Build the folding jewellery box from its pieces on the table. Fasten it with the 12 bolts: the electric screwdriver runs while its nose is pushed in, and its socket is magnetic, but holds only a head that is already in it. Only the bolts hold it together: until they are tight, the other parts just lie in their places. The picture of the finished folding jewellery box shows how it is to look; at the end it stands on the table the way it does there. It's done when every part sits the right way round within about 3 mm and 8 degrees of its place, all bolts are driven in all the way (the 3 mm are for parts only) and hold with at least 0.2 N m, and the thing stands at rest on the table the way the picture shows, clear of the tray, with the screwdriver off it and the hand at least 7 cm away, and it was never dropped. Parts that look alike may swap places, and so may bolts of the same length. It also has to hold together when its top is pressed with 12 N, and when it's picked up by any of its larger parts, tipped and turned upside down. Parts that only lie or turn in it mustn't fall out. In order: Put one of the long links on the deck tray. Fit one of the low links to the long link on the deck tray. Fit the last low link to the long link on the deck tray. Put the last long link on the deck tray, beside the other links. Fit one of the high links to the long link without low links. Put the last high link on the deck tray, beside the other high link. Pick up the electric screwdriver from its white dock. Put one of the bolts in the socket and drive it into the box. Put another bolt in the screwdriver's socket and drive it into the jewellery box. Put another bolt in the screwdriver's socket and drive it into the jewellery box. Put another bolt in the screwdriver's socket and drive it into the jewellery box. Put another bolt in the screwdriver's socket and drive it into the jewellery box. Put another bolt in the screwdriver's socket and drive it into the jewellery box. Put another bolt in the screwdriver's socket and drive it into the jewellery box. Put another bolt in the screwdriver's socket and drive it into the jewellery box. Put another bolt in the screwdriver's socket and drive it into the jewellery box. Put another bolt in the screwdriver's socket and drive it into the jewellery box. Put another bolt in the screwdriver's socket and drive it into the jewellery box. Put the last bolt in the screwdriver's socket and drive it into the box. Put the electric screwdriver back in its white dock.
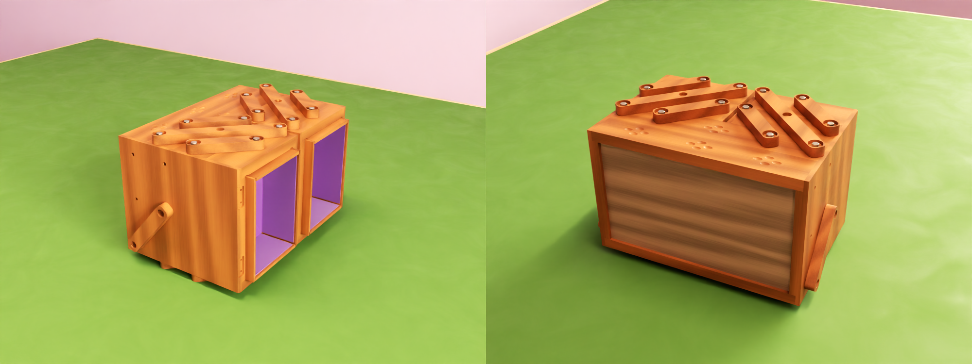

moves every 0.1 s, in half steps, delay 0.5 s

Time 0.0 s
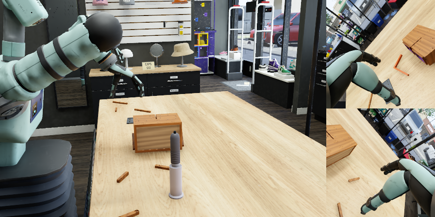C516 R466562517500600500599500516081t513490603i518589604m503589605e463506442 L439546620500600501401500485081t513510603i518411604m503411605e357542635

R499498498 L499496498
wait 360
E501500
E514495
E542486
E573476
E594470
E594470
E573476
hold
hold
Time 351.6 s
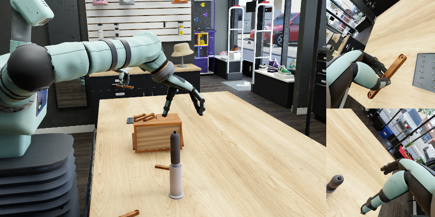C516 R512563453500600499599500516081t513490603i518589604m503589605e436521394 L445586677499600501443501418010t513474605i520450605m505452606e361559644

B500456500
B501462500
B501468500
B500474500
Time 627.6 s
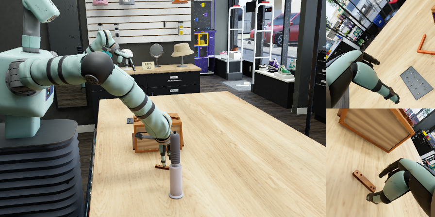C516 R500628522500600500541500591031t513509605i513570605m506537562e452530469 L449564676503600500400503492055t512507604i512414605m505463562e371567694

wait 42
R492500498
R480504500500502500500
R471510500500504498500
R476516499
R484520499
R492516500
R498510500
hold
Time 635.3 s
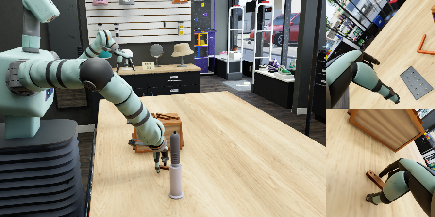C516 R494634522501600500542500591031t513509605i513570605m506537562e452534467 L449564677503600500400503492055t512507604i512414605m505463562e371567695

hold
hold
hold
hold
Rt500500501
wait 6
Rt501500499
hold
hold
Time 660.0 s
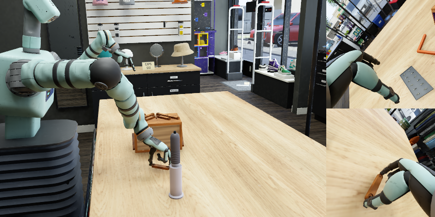C516 R494627521500600500591500458045t513499605i513577605m506537557e456533477 L449564676503600500400503492055t512507604i512414605m505463562e371567695

R508438559500508500500
R509442565500508500500
R512448570500508500500
R513454574500508500500
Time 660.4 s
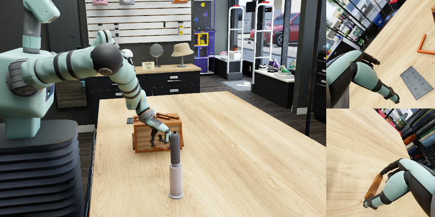C516 R496612531500600500588500452045t513499605i513577605m506537557e457524483 L449564677503600500400503492055t512507604i512414605m505463562e371567695

R513462576500508500500
R513468576500508500500
R512474580500508500500
R513480584500508498500
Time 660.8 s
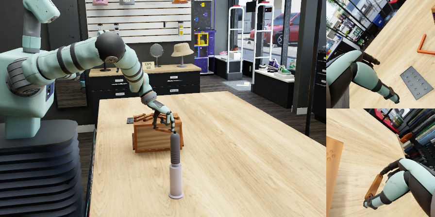C516 R499599546500600500585500447045t513499605i513577605m506537557e458517496 L449564677503600500400503492055t512507604i512414605m505463562e371567695

R513494584500506498500
R514506582500506498500
R512518570502506498500
R512524553502504498500
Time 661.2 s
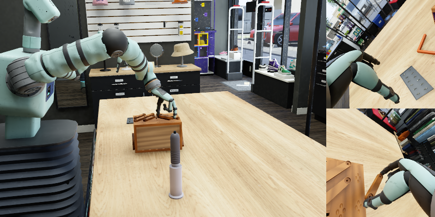C516 R502593564499600500581500441045t513499605i513577605m506537557e458516513 L449564677503600500400503492055t512507604i512414605m505463562e371567695

R509520537
R505512524
R502506509500500498500t501506500
hold
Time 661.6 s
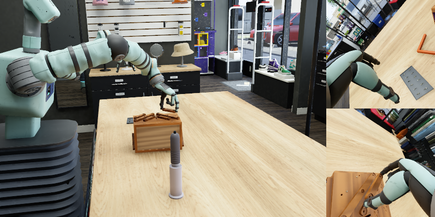C516 R505594582499600500578500437045t513499605i513577605m506537557e456524532 L449564677503600500400503492055t512507604i512414605m505463562e371567695

hold
hold
Rt500506501
hold
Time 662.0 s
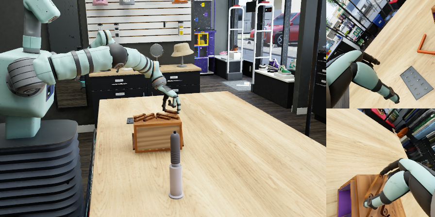C516 R507598589499600499577500436045t513499604i513577605m506537557e454530540 L449564677503600500400503492055t512507604i512414605m505463562e371566695

hold
hold
hold
hold
hold
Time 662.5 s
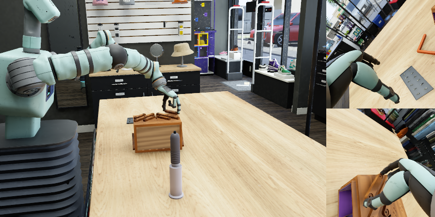C516 R507598588500600500577500436045t513499604i513577605m506537557e454530540 L449564677503600500400503492055t512507604i512414605m505463562e371567695

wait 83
R498496498498502502500
R499496496495502503500
R499498496495500505500
R499500496495500503500
R499502496498500502500
R497506495
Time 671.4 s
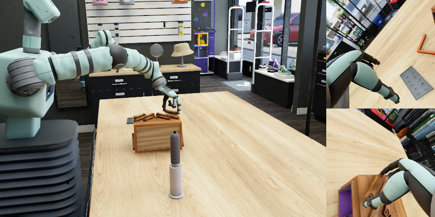C516 R507598588499600499577500436045t513499604i513577605m506537557e454531540 L449564677503600500400503492055t512507604i512414605m505463562e371567695

R496506497
R496502497
hold
Rt500504500i500496500
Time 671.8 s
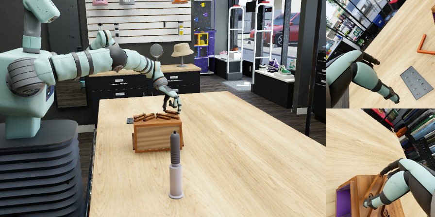C516 R507598588497600496576500435045t513499604i513577605m506537557e453532542 L449564677503600500400503492055t512507604i512414605m505463562e371567695

Rt500501500i500499500
Rt500499500i500501500
Rt500499500i500502500
Rt500498500i500502500
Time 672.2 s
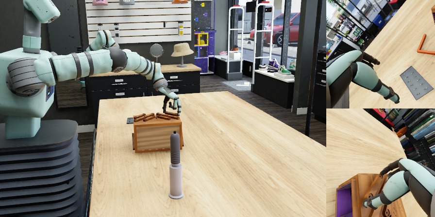C516 R507600588496600495577500436045t513499604i513577605m506537557e453533542 L449564677503600500400503492055t512507604i512414605m505463562e371567695

Rt500497500i500503500
Rt500494500i500507500m500500501
Rt500496500m500500503
Rt500499500m500500504
hold
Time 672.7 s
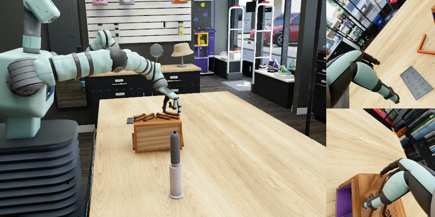C516 R507600588497600495577500436048t513497604i513579605m506537557e453533542 L449564677503600500400503492055t512507604i512414605m505463562e371567695

Rm500500502
hold
hold
hold
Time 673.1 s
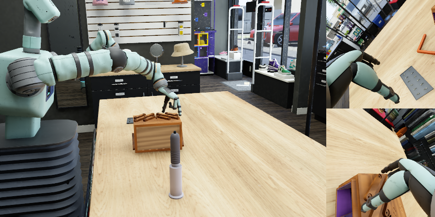C516 R507600588497600495577500436056t513492604i513586605m506536560e453533542 L449564677503600500400503492055t512507604i512414605m505463562e371567695

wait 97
R498490498
R498476498
R498460498
R496450497
R496450497
R497460495
R499474496
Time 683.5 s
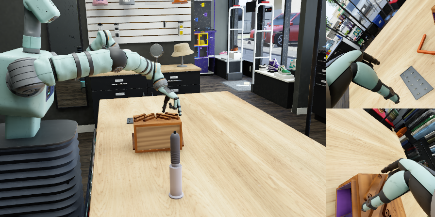C516 R507598588497600496577500436055t513493604i513586605m506536562e453532542 L449564677503600500400503492055t512507604i512414605m505463562e371567695

R498486498
hold
hold
hold
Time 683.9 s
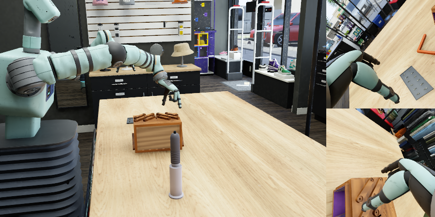C516 R507589588497600496577500436055t513493604i513586605m506536562e453527541 L449564677503600500400503492055t512507604i512414605m505463562e371567695

hold
hold
B500502500
B500511500
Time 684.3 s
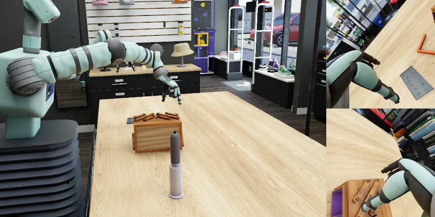C516 R507587588497600495577500436055t513493604i513586605m506536562e453526541 L449564677503600500400503492055t512507604i512414605m505463562e371567695

B500525500
B500538500
B500548499
B499555499
B499558500
B500556500
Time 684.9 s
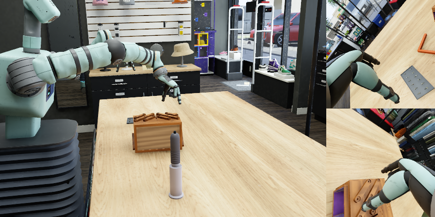C516 R507587591496600496577500436055t513493604i513586605m506536562e452526546 L449563680503600501400503492055t512507604i512414605m505463562e370567700

B500550500
B500541500
B500528500
B500514500
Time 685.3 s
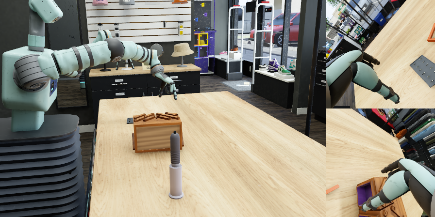C516 R502587617497600495576500436055t513493604i513586605m506536562e448526569 L444564705503600500400503492055t512507604i512414605m505463562e366567723

hold
hold
hold
R495498503
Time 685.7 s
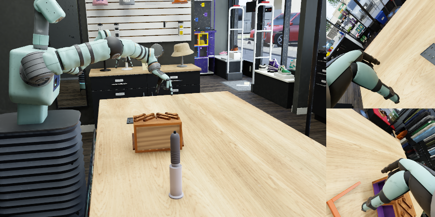C516 R499587635497600495576499435055t513493604i513586605m506536562e445526586 L442564724503600499400503492055t512507604i512414605m505463562e363566741

hold
hold
hold
hold
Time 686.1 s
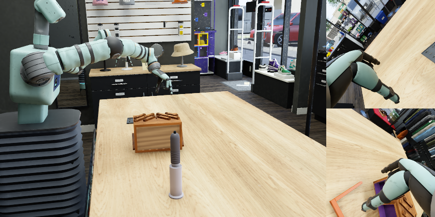C516 R499587634496600496576500435055t513493604i513586605m506536562e445526587 L442563722503600500400503492055t512507604i512414605m505463562e363566742

hold
hold
hold
hold
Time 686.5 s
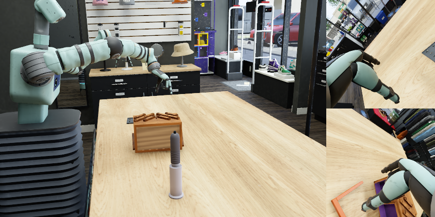C516 R499587635497600495576500436055t513493604i513586605m506536562e445526588 L441564724503600500400503492055t512507604i512414605m505463562e363567742

hold
hold
hold
E496500
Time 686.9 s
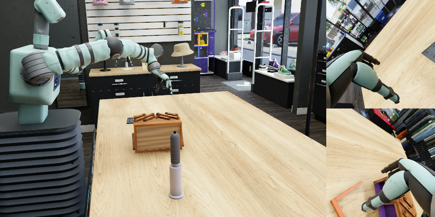C516 R499587635497600495576500435055t513493604i513586605m506536562e445526588 L442564723503600500400503492055t512507604i512414605m505463562e363567742

E479500
E452500
E430500
E427500
E446500
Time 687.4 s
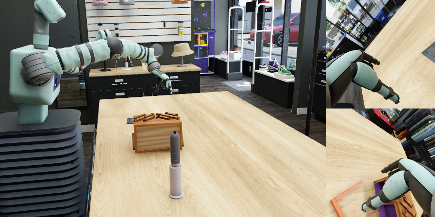C516 R499587635497600495576500435055t513493604i513586605m506536562e445526587 L442564723503600500400503492055t512507604i512414605m505463562e363567742

hold
hold
hold
hold
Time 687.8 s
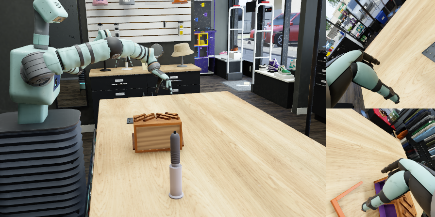C516 R499587635497600495576500436055t513493604i513586605m506536562e445526588 L442564723503600500400503492055t512507604i512414605m505463562e363567742

hold
hold
hold
hold
